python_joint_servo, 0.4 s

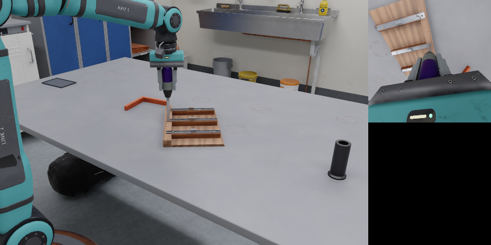R joints -14 -2 107 0 75 -45, 609 135 153, 0 -1 -100, -85 52 0, 35. Base. Camera 40 -858 526, 49 77 -41, 84 -54 -1
arm.servo_j([-0.243, -0.040, 1.869, -0.002, 1.316, -0.778])
arm.gripper.move(0.035)
base.move(0.000, 0.000, 0.000)

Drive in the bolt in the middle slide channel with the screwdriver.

arm.servo_j([-0.244, -0.041, 1.869, -0.003, 1.315, -0.777])
arm.gripper.move(0.000)
